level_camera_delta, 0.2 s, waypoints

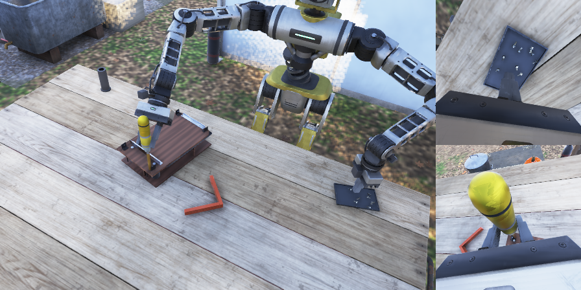R -186 715 729, -24 64 -73, -95 0 31, 33. L 542 878 706, 0 100 0, 7 0 -100, 0. Base. Camera 921, 4 70 71, 100 -6 0

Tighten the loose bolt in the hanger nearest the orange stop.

R500494501500500500490 L500500500500500500500
